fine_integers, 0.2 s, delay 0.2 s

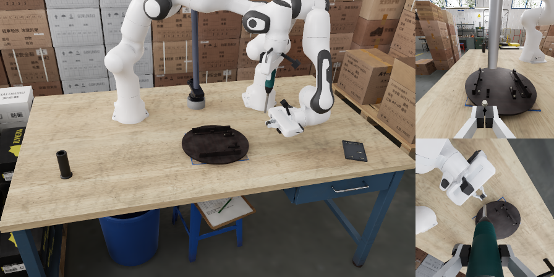R 455 199 368, 0 -1 -100, 75 -66 1, 36. L 463 221 133, 0 -100 -9, -100 0 0, 2. Camera 1710 -426 961, -80 23 -56, 26 97 4
45494,19855,36777,28589,12835,-10,3647,46310,22061,13258,12800,-12766,11601,172

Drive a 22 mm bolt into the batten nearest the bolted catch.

46289,20903,35727,28660,12859,26,2663,46317,22069,13267,12788,-12767,11599,9
